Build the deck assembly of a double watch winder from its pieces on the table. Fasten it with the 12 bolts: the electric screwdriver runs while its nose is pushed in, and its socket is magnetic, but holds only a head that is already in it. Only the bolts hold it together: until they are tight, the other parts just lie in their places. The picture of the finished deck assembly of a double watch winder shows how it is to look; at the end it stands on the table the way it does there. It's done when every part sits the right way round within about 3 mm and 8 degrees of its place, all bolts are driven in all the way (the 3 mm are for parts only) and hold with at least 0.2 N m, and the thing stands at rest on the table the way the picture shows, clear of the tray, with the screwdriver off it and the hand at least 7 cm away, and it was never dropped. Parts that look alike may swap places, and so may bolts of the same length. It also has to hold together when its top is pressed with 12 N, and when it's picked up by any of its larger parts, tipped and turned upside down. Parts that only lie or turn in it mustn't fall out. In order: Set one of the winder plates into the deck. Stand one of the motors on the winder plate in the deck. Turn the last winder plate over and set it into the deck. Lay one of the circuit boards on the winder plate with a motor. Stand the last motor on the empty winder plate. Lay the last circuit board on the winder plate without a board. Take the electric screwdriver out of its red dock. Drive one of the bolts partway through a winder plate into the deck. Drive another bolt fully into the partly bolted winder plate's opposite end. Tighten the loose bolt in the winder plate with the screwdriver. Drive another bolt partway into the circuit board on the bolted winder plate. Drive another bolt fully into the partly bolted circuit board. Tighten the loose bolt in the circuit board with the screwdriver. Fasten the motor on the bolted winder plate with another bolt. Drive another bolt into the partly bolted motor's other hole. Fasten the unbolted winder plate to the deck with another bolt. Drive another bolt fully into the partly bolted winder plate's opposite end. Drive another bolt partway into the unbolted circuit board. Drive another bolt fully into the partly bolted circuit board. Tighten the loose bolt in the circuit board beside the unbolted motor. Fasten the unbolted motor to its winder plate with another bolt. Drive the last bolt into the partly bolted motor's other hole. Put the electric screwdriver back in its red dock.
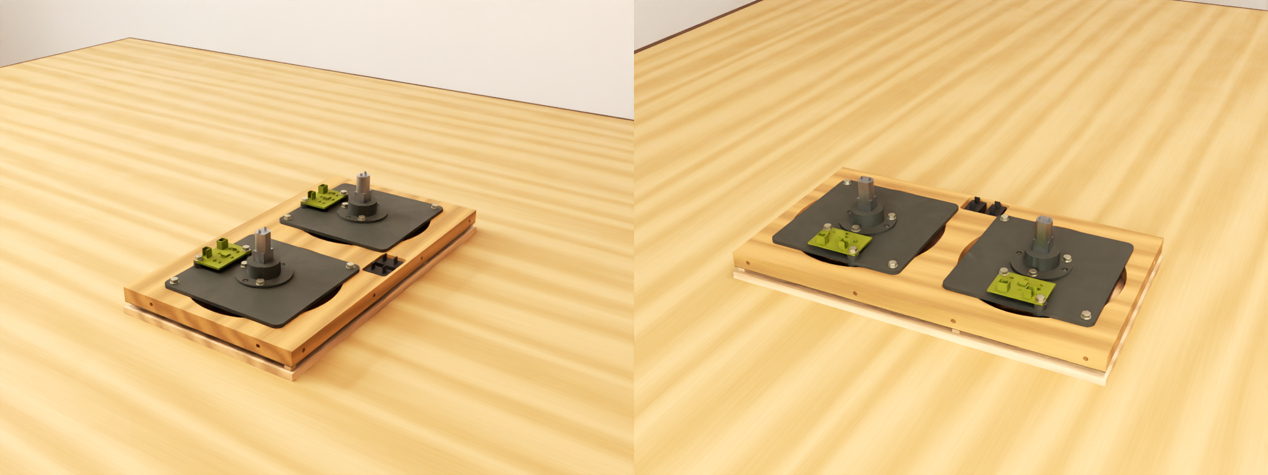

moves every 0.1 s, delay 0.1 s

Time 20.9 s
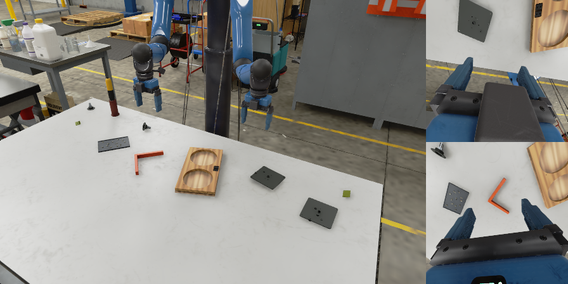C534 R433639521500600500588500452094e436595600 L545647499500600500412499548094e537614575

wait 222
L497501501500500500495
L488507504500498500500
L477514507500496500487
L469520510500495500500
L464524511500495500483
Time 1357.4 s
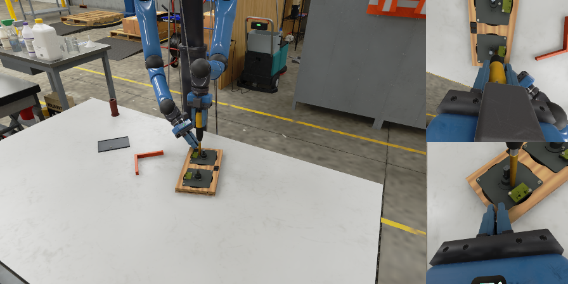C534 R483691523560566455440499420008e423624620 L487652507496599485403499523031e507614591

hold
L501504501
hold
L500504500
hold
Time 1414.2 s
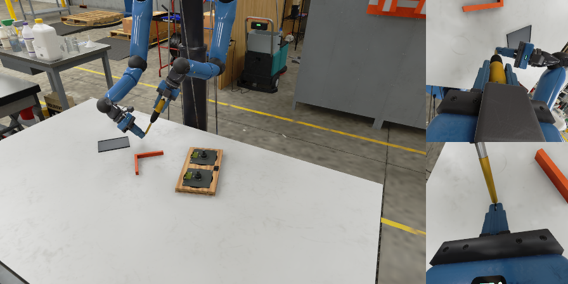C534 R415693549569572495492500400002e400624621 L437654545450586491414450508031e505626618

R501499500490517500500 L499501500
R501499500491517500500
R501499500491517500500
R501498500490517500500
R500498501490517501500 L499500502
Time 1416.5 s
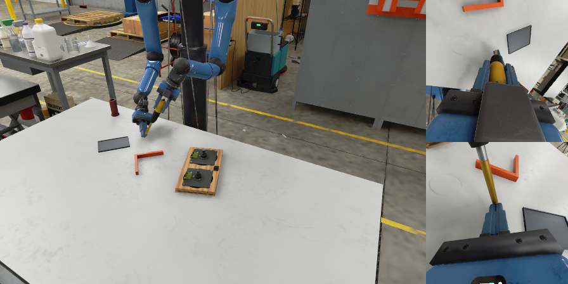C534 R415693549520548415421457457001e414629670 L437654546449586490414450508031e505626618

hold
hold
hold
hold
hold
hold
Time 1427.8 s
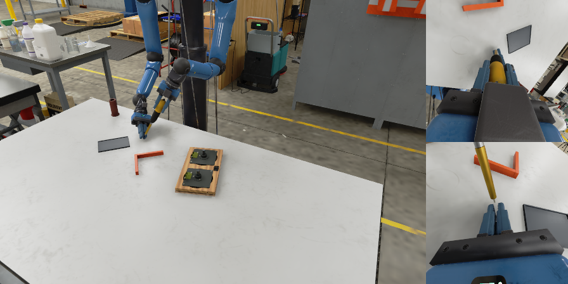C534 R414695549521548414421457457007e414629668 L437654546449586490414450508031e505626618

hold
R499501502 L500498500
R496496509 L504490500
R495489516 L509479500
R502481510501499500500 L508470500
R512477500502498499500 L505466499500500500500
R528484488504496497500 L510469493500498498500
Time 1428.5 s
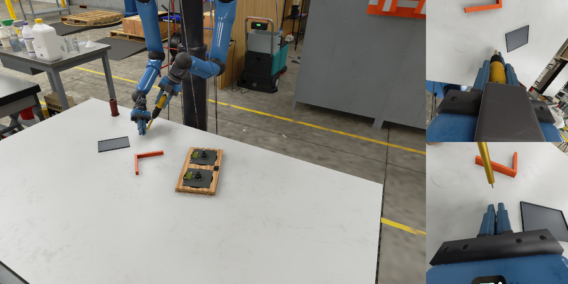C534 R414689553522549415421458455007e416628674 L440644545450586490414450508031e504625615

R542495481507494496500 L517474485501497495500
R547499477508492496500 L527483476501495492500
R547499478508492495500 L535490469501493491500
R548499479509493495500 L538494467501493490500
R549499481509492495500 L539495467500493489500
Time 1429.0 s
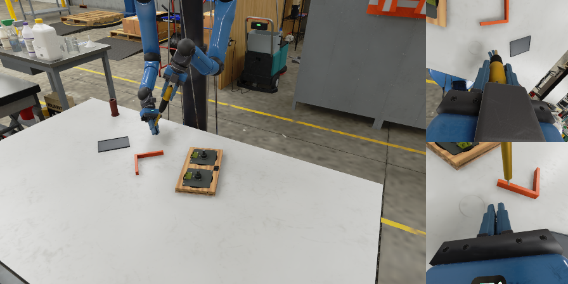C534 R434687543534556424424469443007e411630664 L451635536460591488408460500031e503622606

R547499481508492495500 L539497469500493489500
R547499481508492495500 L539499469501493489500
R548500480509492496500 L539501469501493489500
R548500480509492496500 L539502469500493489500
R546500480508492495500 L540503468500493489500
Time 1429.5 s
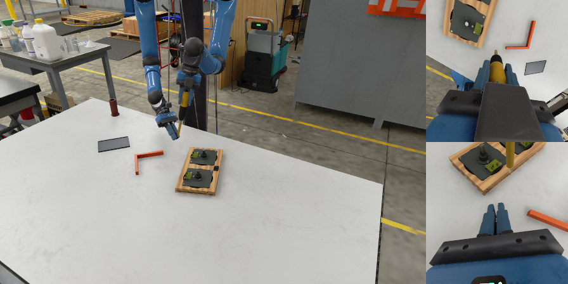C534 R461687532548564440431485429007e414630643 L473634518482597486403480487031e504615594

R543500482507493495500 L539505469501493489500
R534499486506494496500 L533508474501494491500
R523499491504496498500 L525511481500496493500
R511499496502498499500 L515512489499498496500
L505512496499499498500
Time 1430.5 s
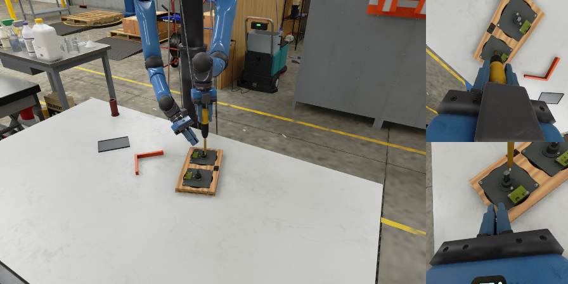C534 R482687523559567455440500420007e422625622 L493644501503599486403500475031e507609585

L499503501
L499501501
L500501501
hold
hold
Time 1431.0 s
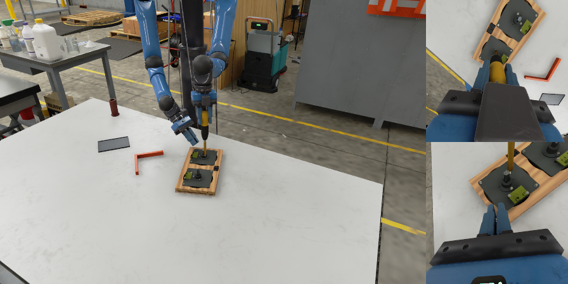C534 R482687523559567455440500420007e422625622 L493647501503599486403500475031e507610585

hold
hold
hold
hold
hold
hold
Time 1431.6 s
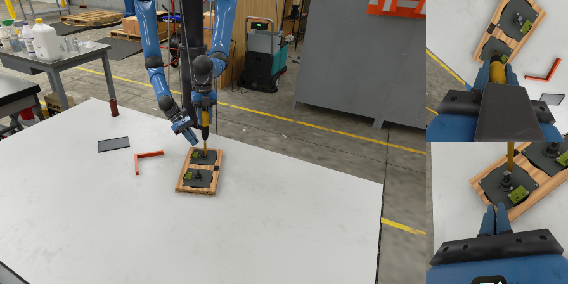C534 R482687523559567455440500420007e422625622 L493647501503599486403500475031e507610585

hold
hold
hold
hold
hold
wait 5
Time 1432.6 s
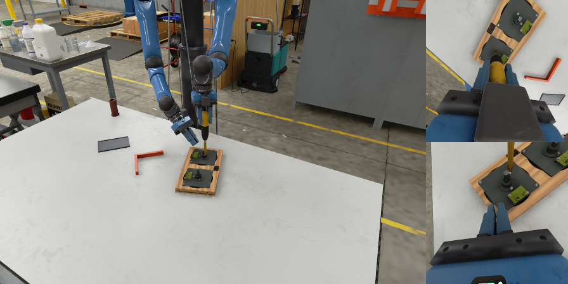C534 R482687523559567455440500420007e422625622 L493647501503599486403500475031e507610585

hold
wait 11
L500501501
L500503501
L500503501
L500502501
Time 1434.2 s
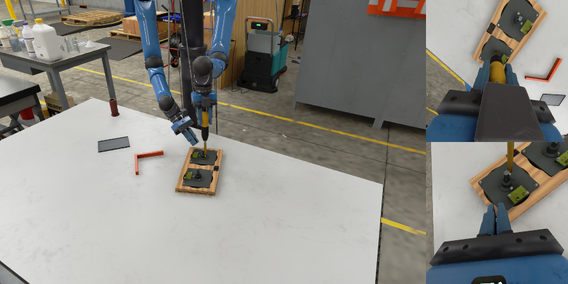C534 R482687523559567455440500420007e422625622 L494648501503599486403500475031e507610586

L500502501
L500501500
hold
L500499500
L500500500
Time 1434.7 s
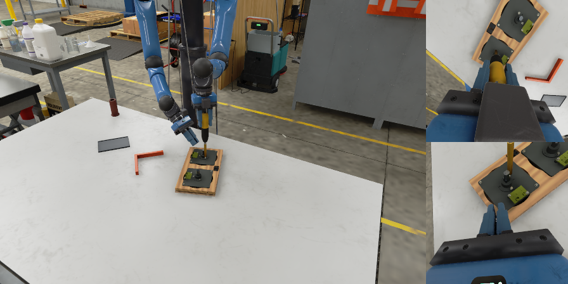C534 R482687523559567455440500420007e422625622 L494649501503599486403500475031e507610586

L500501501
L500501501
L500501500
hold
hold
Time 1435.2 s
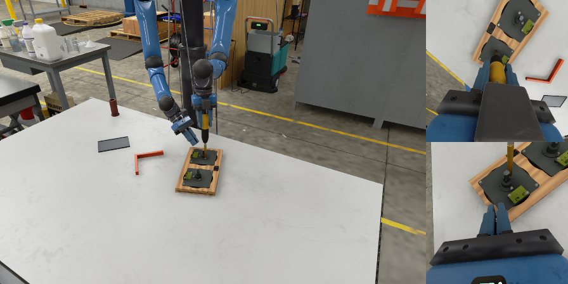C534 R482687523559567455440500420007e422625622 L494650501503599486403500475031e507610586

hold
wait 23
L500499501
hold
L500500501
L500501500
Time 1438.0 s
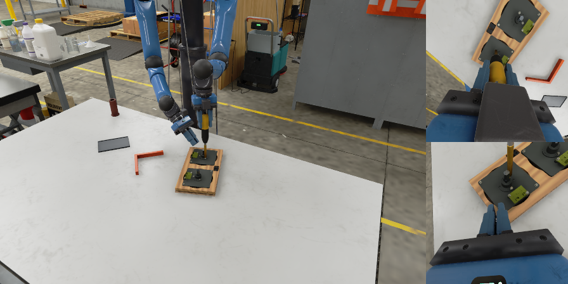C534 R482687523559567455440500420007e422625622 L494650501503599486403500475031e507610586

hold
L500500501
L500501501
hold
hold
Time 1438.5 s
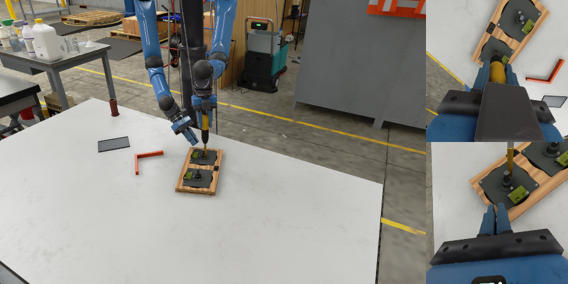C534 R482687523559567455440500420007e422625622 L494651501503599486403500475031e507610586

hold
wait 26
R500505500 L500501500
R500511500 L500502500
R500510499 L500503501
R501506499 L500504501
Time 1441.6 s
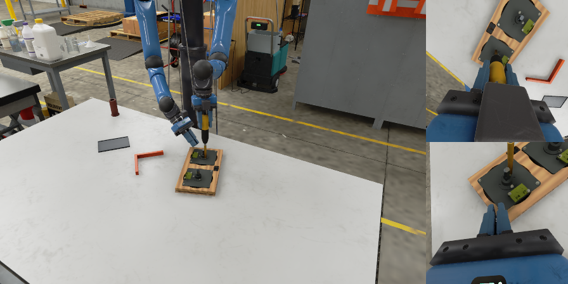C534 R482689523559567455440500420007e422625621 L494651501503599486403500475031e507610586

R501505499 L500504501
R501505499 L500504500
hold
R499505501
hold
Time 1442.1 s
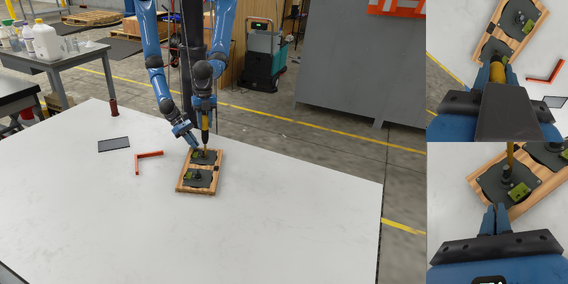C534 R482691523560566455440499420007e423624620 L493651502503599485403500475031e507611587

hold
hold
hold
hold
L501504500
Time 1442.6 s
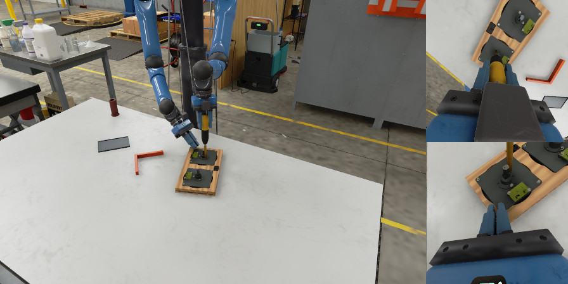C534 R482691523560566455440499420007e423624620 L493652502503599485403500475031e507611587

hold
hold
hold
L500504500
hold
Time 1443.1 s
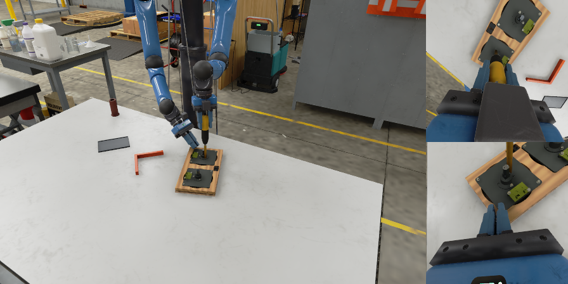C534 R482691523560566455440499420007e423624620 L494652502503599485403499475031e507611587

hold
hold
hold
hold
L500504500
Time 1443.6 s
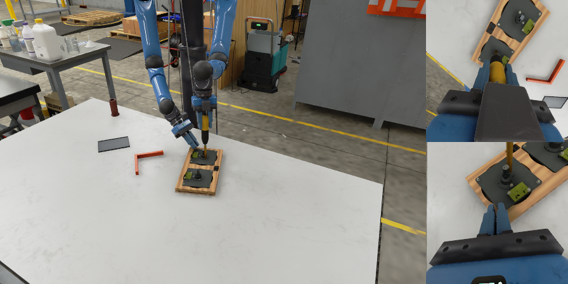C534 R482691523560566455440499420007e423624620 L494652502503599485403500475031e507611587

hold
hold
L500504499
hold
L500504500
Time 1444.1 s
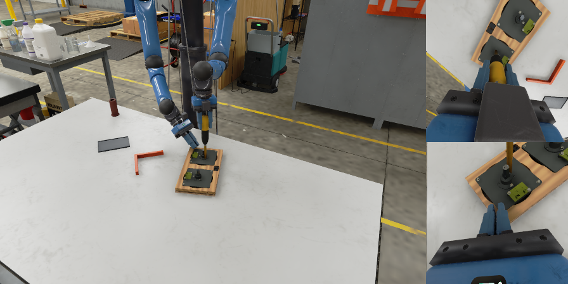C534 R482691523560566455440499420007e423624620 L493652502503599486403500475031e507611587

hold
hold
L500504499
hold
L500504500
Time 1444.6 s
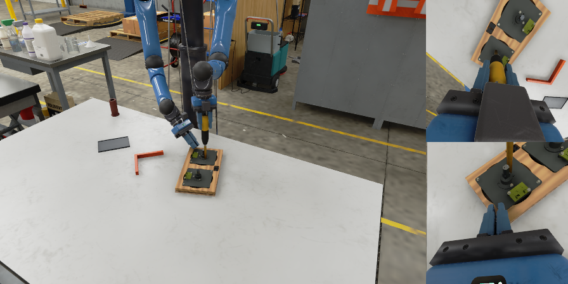C534 R482691523560566455440499420007e423624620 L493652502503599485403500475031e507611587

hold
hold
hold
L500504500
hold
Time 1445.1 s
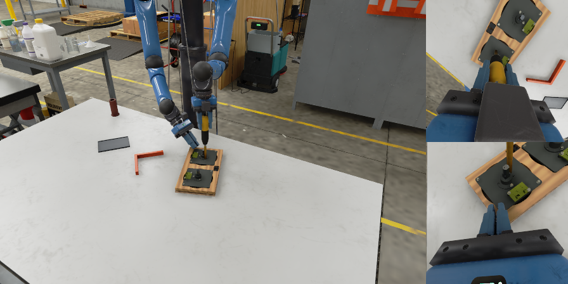C534 R482691523560566455440499420007e423624620 L493652502504599485403500475031e507611587

hold
L500504500
L500504500501501500500
hold
hold
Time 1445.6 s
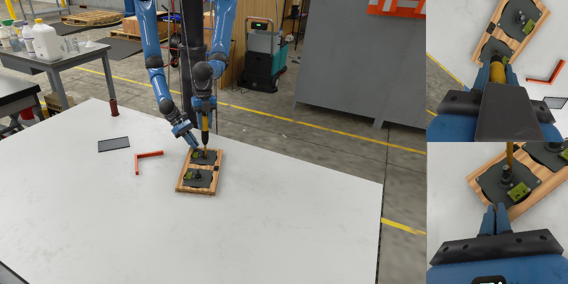C534 R482691523560566455440499420007e423624620 L493653502504599485403500475031e507611587

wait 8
L500503500
L500501500
L501500500
L501499499
hold
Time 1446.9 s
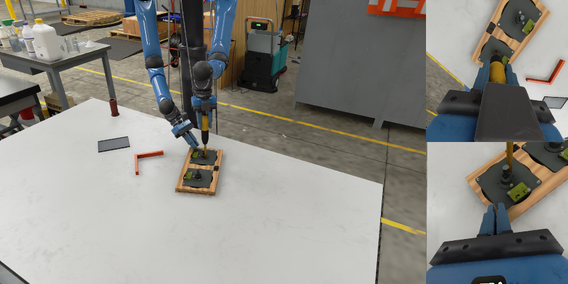C534 R482691523560566455440499420007e423624620 L493652502503599485403500475031e507611587

hold
hold
hold
hold
hold
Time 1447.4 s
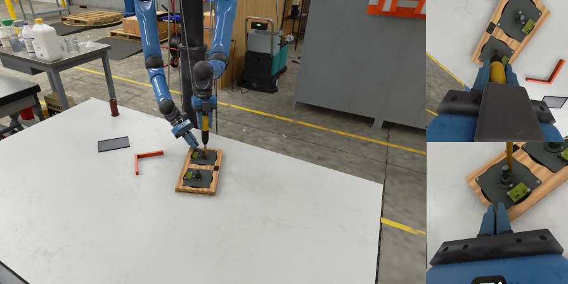C534 R482691522560566455440499420007e423624620 L494652501503599486403500475031e507611587

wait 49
L500499500
L500494500
L500487500
L500477499
L500472499
L500473499
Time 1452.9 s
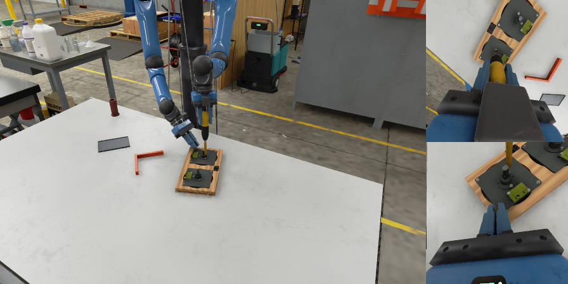C534 R482691522560566455440499420008e423624620 L494645501503599486403500475031e507610585

R500504503 L500479500
R500498502 L500488499
R500490502 L500496500
R500485500
R500488500
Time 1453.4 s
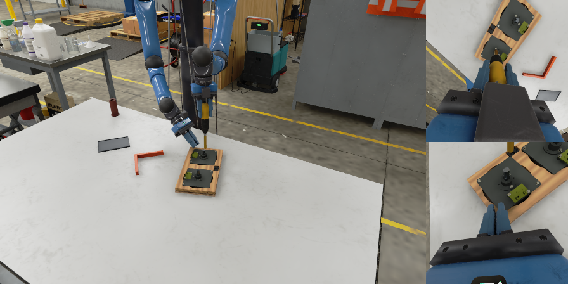C534 R482688523559567455440500420007e422625621 L494638501503599486403500475031e506608583

R500493500 L500498501
hold
hold
hold
L500499500
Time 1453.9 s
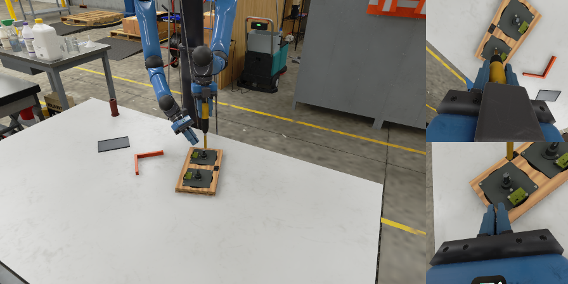C534 R482686523559567455440500420007e422625622 L494638501503599486403500475031e506608583

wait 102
R499499501 L500498501
R490499502 L495496510498503500500
R477499503 L489493523496508501500
R465498504 L483490533494512501500
R457497504 L479488538493514501500
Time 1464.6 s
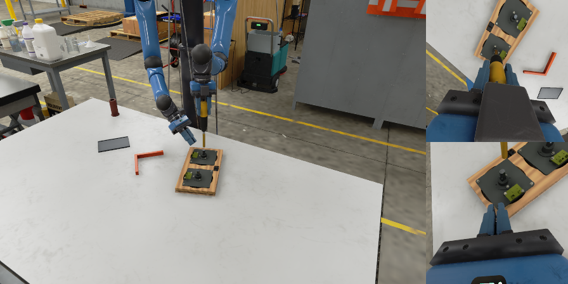C534 R475686523559567455440500420007e418626625 L491636507501598482401498483031e506614591

R454498505 L471492536495515501500
R455499504 L464499532498516500500
R456501503 L459504525501516499500
R456501503 L456506520503516499500
R455501504 L458507522503516499500
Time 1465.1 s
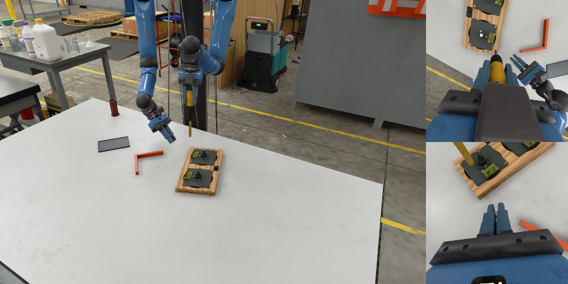C534 R453685525560567455440500420007e413628629 L475635524495597476400498510031e502619601

R455500504 L463508528502516499500
R455499504 L471507537500517500500
R456499504 L478507543499518500500
R458499504 L485507546498518501500
R460499505 L491506547497517501500
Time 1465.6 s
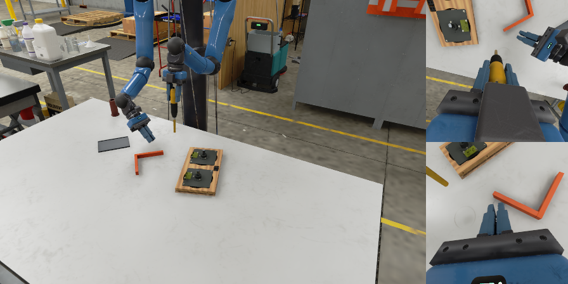C534 R428685527560567455440500420007e407628630 L456639541490598481409499541031e499623611

R468500504 L492505547498518501500
R478501502 L490505546498518501500
R488501501 L485507543499517501500
L479508539499517500500
L481506530499514500500
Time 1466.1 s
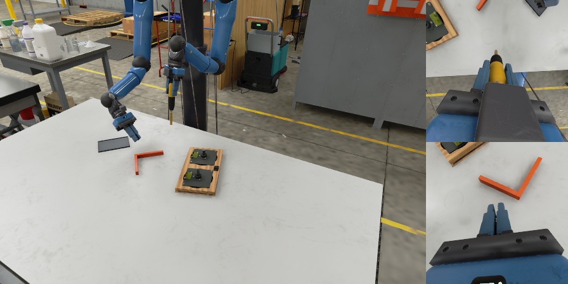C534 R412685529560567455440500420007e403627628 L450643566482596481427500569031e506629628

L486504520500509500500
L492502511500505500500
hold
hold
hold
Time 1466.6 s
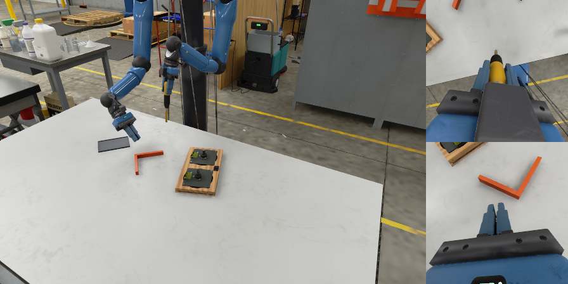C534 R412686529559567455440500420007e403627628 L443646576479596483439501579031e507629632

hold
hold
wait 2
R500498500 L500497500
R500492500e500493500 L500491500e500493500
R500484501e500483500 L500483500e501484501
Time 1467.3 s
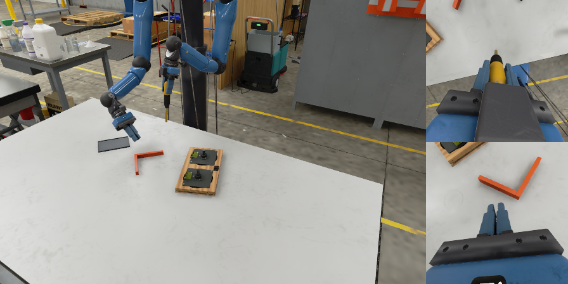C534 R412684529559567455440500420007e403626629 L443644576480596483439501579031e506628632

R500478501e500476500 L500477501e501477501
R500476501e500475500 L500476501e501475501
R500478500e500477499 L500478501e501478501
R500484500e500482499 L500483500e501483501
R500492500 L500491500
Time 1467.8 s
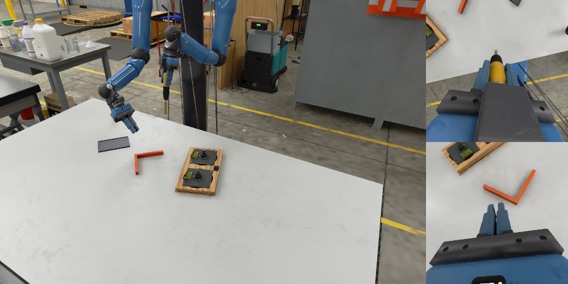C534 R412673529559567455440500420007e403616629 L443633576479596483439501579031e507618632

hold
L500499500
hold
hold
hold
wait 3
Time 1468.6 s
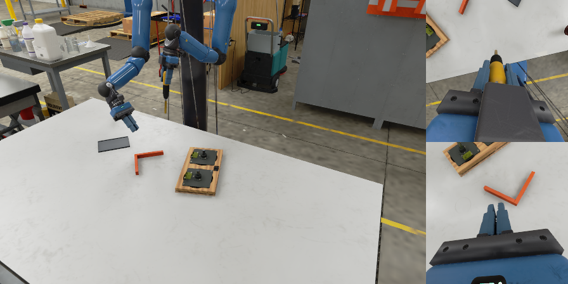C534 R412672529559567455440500420007e403614629 L443632576479596483439501579031e507616632

R501496500e500495500 L500495500e501496501
R501488500e500488500 L500487500e501488501
R500480501e500480500 L501479501e501480501
R500476501e500476500 L501475501e501476501
R500476501e500475499 L500476501e501476501
